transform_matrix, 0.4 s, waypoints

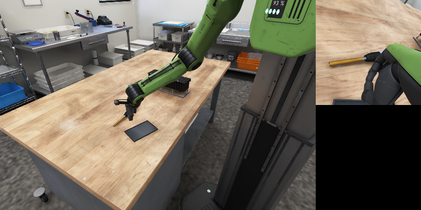R 298 -498 48, 7 3 -100, -29 -96 -5, 0, tips 18 38 106, 20 51 108, 7 44 65, -10 42 58. Base. Camera 570 203 606, -45 -71 -54, -84 54 0
matrix: 0.955 -0.286 0.075 0.298 -0.289 -0.957 0.034 -0.498 0.062 -0.054 -0.997 0.048; gripper: 0.000; thumb: 0.018 0.038 0.106; index: 0.020 0.051 0.108; middle: 0.007 0.044 0.065; ring: -0.010 0.042 0.058
base: 0.000 0.000 0.000

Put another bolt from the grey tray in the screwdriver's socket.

matrix: 0.980 0.174 0.100 0.343 0.174 -0.985 0.013 -0.533 0.101 0.005 -0.995 0.070; thumb: 0.018 0.042 0.104; index: 0.019 0.048 0.105
